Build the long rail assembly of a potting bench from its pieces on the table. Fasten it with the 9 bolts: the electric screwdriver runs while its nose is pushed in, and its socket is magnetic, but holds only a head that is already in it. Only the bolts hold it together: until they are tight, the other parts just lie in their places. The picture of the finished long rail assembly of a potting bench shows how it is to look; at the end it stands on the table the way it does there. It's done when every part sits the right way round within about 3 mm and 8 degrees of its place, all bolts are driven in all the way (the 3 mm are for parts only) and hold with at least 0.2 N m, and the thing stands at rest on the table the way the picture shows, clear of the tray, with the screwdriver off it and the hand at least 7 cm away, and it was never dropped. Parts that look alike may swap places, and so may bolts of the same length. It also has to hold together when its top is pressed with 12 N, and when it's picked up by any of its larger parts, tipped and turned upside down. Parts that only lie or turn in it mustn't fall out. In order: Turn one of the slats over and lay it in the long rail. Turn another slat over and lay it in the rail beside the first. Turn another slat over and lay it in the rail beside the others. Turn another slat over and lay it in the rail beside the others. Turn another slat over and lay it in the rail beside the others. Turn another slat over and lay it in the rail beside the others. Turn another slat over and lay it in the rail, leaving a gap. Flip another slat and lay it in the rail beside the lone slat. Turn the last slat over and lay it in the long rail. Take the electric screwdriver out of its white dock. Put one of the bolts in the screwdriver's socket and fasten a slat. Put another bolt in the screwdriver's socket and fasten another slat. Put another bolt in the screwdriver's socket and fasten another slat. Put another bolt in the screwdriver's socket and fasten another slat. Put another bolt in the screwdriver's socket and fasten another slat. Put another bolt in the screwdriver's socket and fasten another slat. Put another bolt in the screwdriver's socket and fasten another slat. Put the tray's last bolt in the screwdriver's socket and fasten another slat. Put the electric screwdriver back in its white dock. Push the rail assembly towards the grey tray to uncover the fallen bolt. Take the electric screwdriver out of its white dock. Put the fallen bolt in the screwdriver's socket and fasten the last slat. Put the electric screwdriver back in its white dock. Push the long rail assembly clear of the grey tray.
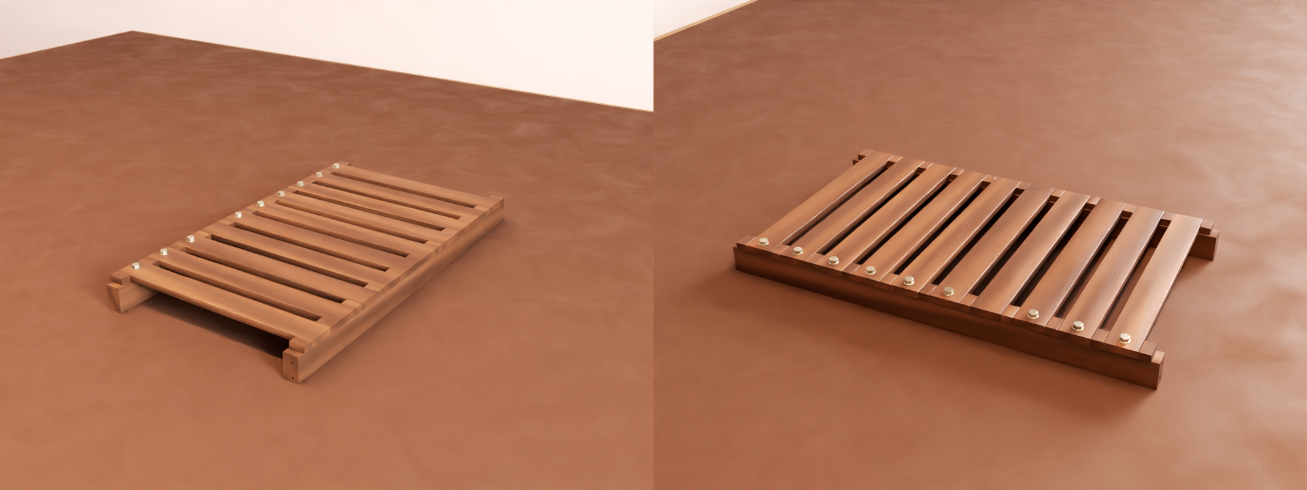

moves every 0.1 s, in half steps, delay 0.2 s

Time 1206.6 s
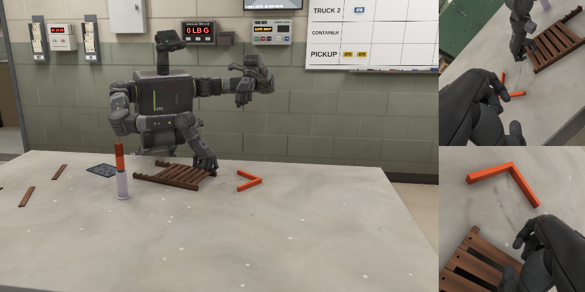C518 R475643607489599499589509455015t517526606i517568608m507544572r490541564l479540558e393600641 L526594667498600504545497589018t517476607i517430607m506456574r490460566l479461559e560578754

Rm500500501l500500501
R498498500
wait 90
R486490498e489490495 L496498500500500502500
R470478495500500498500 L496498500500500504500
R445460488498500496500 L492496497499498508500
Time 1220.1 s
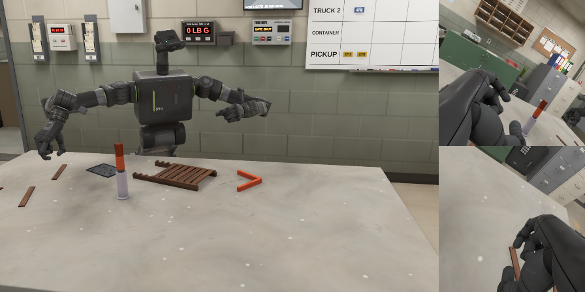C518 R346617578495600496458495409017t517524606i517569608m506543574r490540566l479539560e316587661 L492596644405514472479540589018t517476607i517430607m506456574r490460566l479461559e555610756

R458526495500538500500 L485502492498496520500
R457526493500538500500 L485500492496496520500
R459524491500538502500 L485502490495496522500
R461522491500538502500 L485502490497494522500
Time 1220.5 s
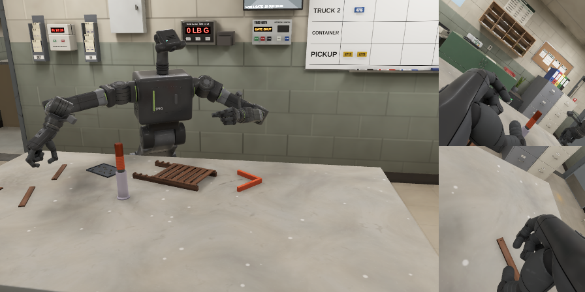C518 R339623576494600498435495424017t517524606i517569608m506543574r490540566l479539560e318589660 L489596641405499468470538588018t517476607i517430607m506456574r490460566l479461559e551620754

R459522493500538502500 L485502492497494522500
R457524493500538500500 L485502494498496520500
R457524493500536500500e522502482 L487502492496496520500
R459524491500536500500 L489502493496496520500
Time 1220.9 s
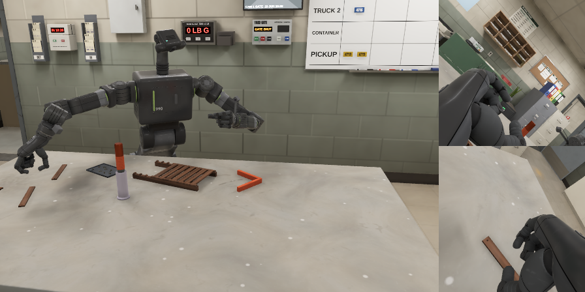C518 R331629573494600500417495445017t517524606i517569608m506543574r490540566l479539560e321591657 L485596639408483465461534586018t517476607i517430607m506456574r490460566l479461559e544630751

R461522491498538502500 L491500495498496518500
R468518494498532502500 L492500497499496512500
R474512497500524502500 L492498497499498508500
R486504500500512500500
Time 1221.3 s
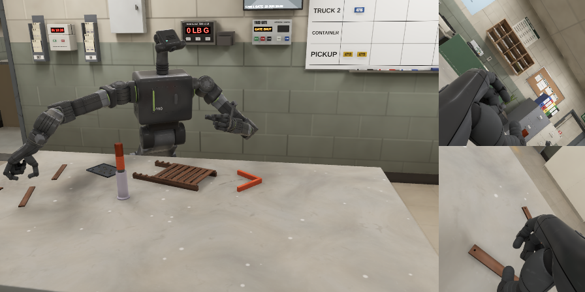C518 R324635570494600501405495469017t517524606i517569608m506543574r490540566l479539560e327591652 L483596637412471463455530584018t517476607i517430607m506456574r490460566l479461559e536639749

R496500502500504500500 L500498502500500502500
hold
hold
hold
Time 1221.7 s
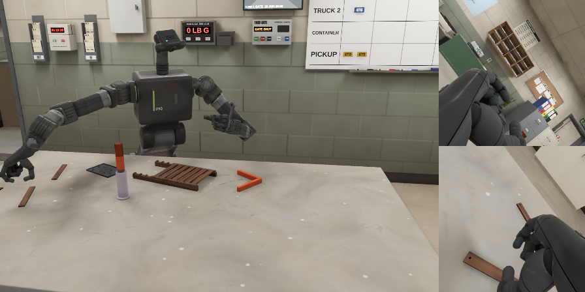C518 R321636569494600502403495477017t517524606i517569608m506543574r490540566l479539560e330592650 L482596636413469462453529583018t517476607i517430607m506456574r490460566l479461559e534641748

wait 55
R502500502
R504512502
R506530501
R506552497
R509564495
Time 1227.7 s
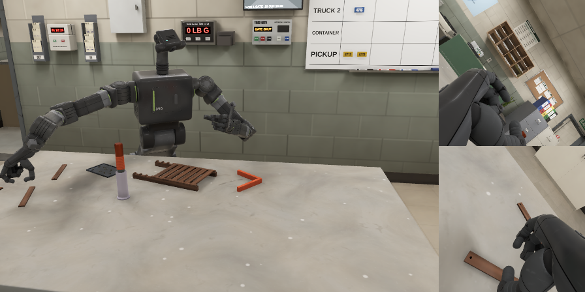C518 R322637569494600502403495477017t517524606i517569608m506543574r490540566l479539560e330592650 L482596636413469462453529583018t517476607i517430607m506456574r490460566l479461559e534641748

R506562497498500502500
R504548498
R500534502
R502522504
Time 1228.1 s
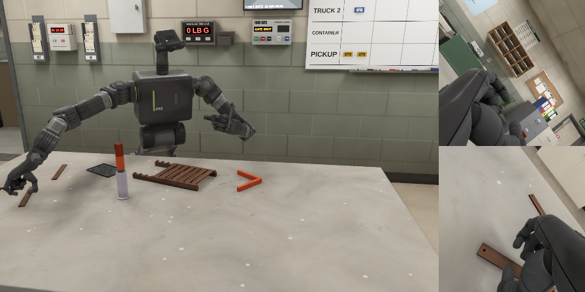C518 R323650568494600502403494477017t517524606i517569608m506543574r490540566l479539560e333598649 L482596636413469462453529583018t517476607i517430607m506456574r490460566l479461559e534641748

hold
R502500502
hold
Ri500501500
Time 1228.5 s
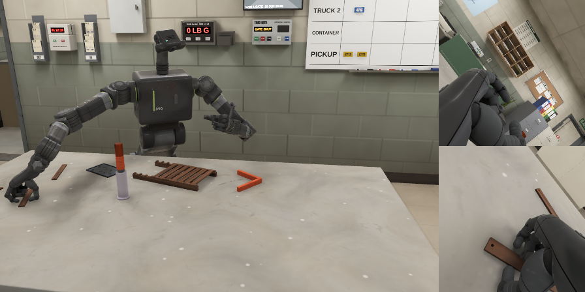C518 R323656568493600501403494477017t517524606i517569607m506543574r490540566l479539560e334600649 L482596636413469462453529583018t517476607i517430607m506456574r490460566l479461559e534641748

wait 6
Ri500500501
Rt500503500i500498501
Rt500502500i500499500 L500498502
R504498502502500498500t500504499i500496499m500500497r500500498l500500498
Rt500506498i501494498r500500497l501500497
Rt500506498i501494498m500500497 L500498502
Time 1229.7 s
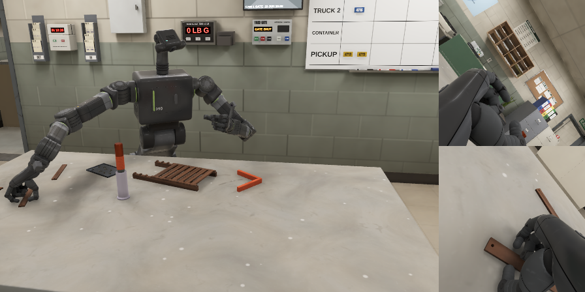C518 R323656568493600501403494477015t517526606i517569607m506543574r490540566l479539560e334600649 L482596636413469462453529583018t517476607i517430607m506456574r490460566l479461559e534641748

Rt501505499i501495499m500500497r500500497l501501497
R500496502t501504499m500500497r500500497
Ri500496499m500500497l500500498
Rt500505499i500495499m500500497r500501497l500500498
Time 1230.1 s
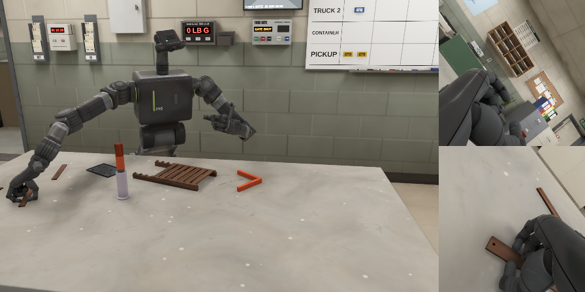C518 R323656568494600502403495477007t518531605i518564606m506543570r490541562l479540556e335600649 L481596636413469462453529583018t517476607i517430607m506456574r490460566l479461559e533641748

Rt501506498i501494498m500500497l500500498 L500498502
Rm500500497r500501497l500501498
Rt501507498i501494498m500500497l500501498 L498498500
Rm500501498r500501498
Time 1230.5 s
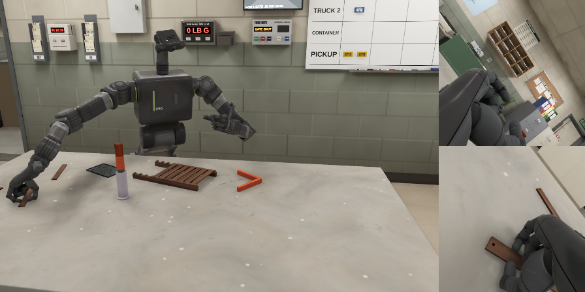C518 R323656568494600502403495477007t518531605i518563607m506543566r490541559l479540553e335600649 L481596636413469462453529583018t517476607i517430607m506456574r490460566l479461559e533641748

Rm500501498l500501499
Rm500501499r500501499l500501499 L500496502
R500498502r500501499 L498496502
R500496502 L498494500
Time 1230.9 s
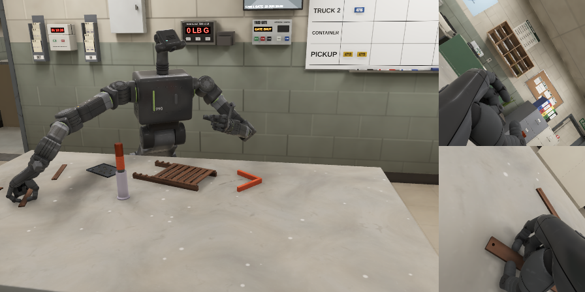C518 R323656568494600502403495477007t518532606i518563607m506544563r490542557l478542551e335600649 L481596636413469462453529583018t517476607i517430607m506456574r490460566l479461559e533641748

L498496500
R502494502 L498496500
R502492502 L498496502
R502486502 L498496502
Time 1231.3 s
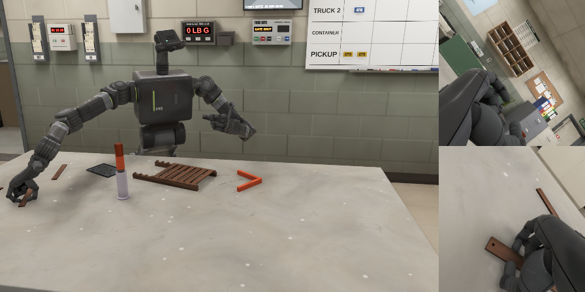C518 R323656568494600502403495477007t518532606i518563607m506545563r490543556l478542551e335600649 L480595635413469462453529583018t517476607i517430607m506456574r490460566l479461559e534641747

R504472502t500506497 L498498502
R509454505498498498500i501493497e483480504 L496496502
R530438516495490493500
R553432526491482489500 L498496502498500502500
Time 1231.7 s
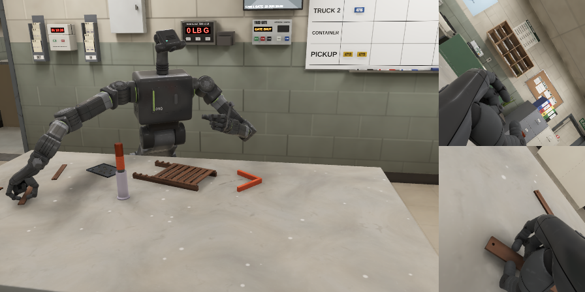C518 R324652568494600502403495477007t518532606i518563607m506545563r490543556l478542551e334599649 L480595635413469462453529583018t517476607i517430607m506456574r490460566l479461559e534641746

R572440537488478482500 L496496502
R584452542486474480500i501494497 L496496500
R590458543486472478500 L496496500
R590460543486470478500e460484536 L496498500
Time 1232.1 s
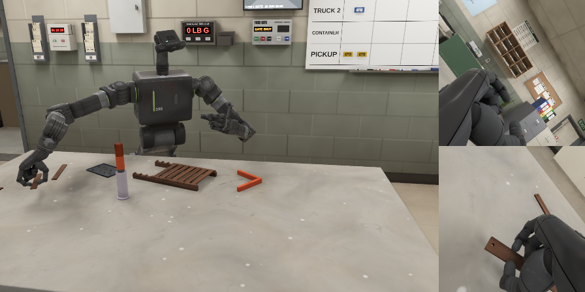C518 R335640574503600495406501465007t518531606i518563607m506545563r490543556l478542551e324595655 L478595635413468463453530583018t517476607i517430607m506456574r490460566l479461559e533642746

R587462544486470478500 L496498500
R589462547487470476500 L496496500
R589462545487472476500 L496496500
R592462543487472476500 L496496498
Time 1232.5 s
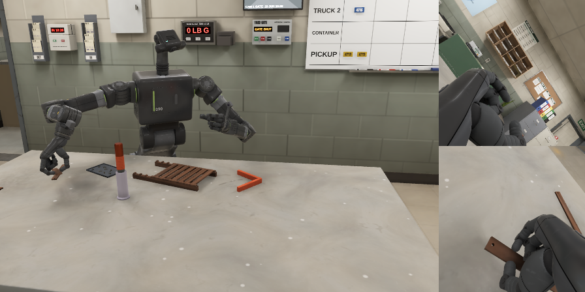C518 R353632583520597487417509445007t518531606i518563607m506545563r490543556l478542551e315592663 L477594634413468463453530583018t517476607i517430607m506456574r490460566l479461559e533642745

R592460543486470478500 L496498500
R590458543486470478500 L496498500
R589460545484470478500 L494496501
R589460545484472478500 L494496501
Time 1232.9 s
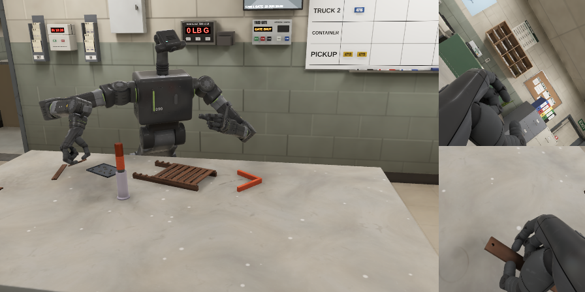C518 R371624592537591483432515428007t518531606i518563607m506545563r490543556l478542551e310590668 L476594633413468463453530583018t517476607i517430607m506456574r490460566l479461559e533641743

R589462545486470478500 L496496502
R590462543486470478500e498492504 L496496500
R588466541486472478500 L496496500
R588468543484472478500 L496498502
